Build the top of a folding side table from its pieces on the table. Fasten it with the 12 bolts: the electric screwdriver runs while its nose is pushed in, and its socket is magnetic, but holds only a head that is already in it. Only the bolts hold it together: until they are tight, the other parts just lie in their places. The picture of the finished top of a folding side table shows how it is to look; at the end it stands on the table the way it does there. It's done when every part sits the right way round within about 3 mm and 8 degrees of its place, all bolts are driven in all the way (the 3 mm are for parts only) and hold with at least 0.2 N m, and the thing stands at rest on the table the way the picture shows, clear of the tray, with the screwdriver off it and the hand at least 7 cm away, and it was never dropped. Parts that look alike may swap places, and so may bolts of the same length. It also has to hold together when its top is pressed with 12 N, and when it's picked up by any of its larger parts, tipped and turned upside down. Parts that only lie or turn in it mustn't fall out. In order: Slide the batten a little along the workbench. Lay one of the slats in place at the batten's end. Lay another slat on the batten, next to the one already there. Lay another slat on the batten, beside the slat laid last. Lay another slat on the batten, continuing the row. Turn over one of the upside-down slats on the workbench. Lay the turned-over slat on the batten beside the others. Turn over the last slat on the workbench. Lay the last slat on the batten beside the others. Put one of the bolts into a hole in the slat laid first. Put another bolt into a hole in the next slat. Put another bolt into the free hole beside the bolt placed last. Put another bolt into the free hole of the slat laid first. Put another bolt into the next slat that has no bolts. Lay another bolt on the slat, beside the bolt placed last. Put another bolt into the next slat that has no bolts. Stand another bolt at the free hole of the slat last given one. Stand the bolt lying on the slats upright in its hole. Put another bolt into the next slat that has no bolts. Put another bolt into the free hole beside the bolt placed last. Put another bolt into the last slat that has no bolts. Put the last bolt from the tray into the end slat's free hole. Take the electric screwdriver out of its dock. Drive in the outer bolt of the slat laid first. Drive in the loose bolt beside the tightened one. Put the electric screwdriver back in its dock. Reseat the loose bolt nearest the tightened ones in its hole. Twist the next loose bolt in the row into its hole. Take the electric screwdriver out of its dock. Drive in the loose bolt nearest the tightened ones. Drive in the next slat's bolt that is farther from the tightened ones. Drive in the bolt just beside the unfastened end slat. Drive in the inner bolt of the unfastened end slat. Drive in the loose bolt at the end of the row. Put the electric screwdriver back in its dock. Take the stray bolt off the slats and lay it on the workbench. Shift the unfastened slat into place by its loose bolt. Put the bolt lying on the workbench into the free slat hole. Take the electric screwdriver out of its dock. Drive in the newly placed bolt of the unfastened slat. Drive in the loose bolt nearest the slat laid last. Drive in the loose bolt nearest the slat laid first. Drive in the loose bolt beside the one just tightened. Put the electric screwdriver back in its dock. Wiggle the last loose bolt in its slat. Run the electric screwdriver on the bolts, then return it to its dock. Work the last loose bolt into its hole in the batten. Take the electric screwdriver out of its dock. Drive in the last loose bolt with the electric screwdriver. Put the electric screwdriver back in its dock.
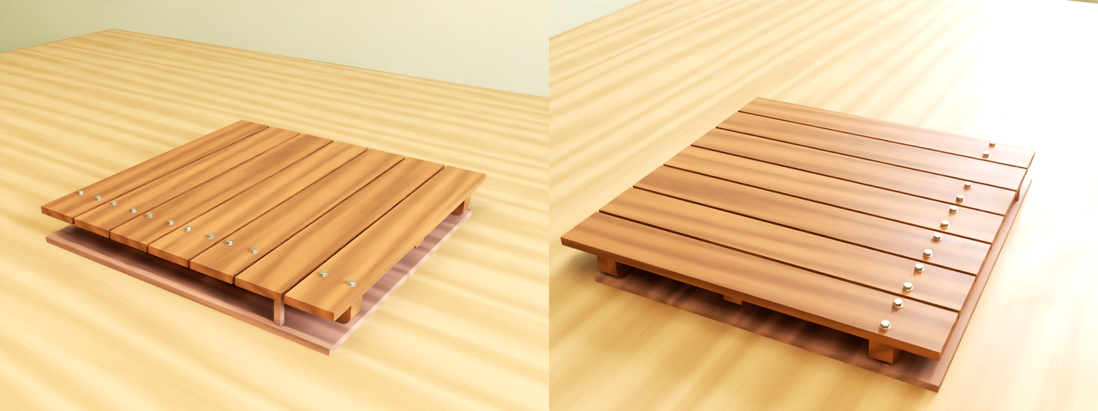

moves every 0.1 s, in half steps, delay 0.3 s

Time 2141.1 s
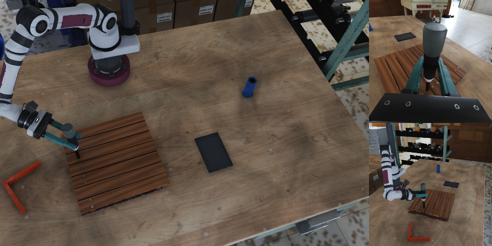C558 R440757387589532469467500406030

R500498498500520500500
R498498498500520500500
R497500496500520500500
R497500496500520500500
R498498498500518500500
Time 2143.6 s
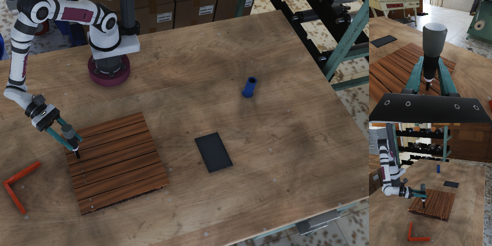C558 R439759385576532443440501420030

hold
hold
hold
hold
hold
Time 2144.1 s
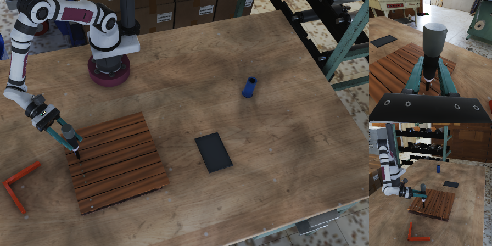C558 R439759385576532443440501420030

hold
hold
hold
hold
hold
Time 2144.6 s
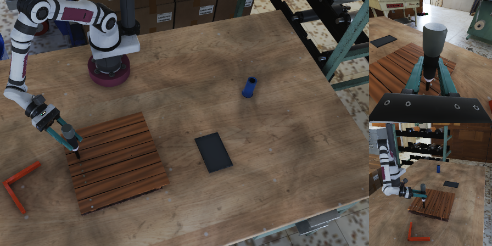C558 R439759385576532443440501420030

hold
hold
hold
hold
hold
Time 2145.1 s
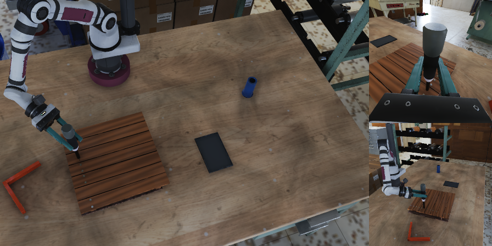C558 R439759385576532443440501420030

hold
hold
hold
hold
hold
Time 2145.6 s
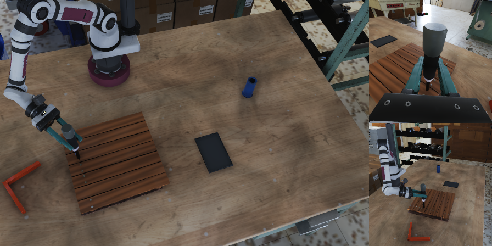C558 R439759385576532443440501420030

hold
hold
hold
hold
hold
hold
